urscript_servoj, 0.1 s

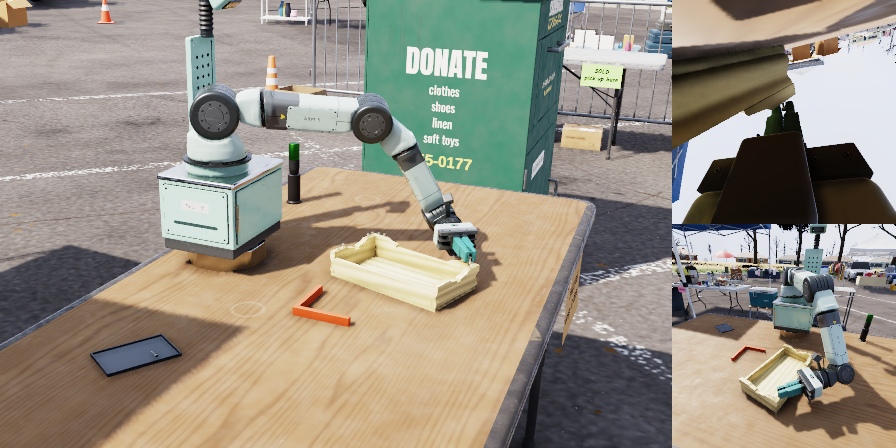R joints -27 87 9 64 -98 89 -30, 602 86 80, 57 -82 -10, 82 57 0, 6. Camera 987 -1631 770, -37 87 -34, 92 39 2
servoj([-0.4727, 1.5142, 0.1585, 1.1144, -1.7091, 1.5545, -0.5259])
rq_move(238)

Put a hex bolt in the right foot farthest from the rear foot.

servoj([-0.4731, 1.5187, 0.1582, 1.1091, -1.7079, 1.5533, -0.5270])
rq_move(255)
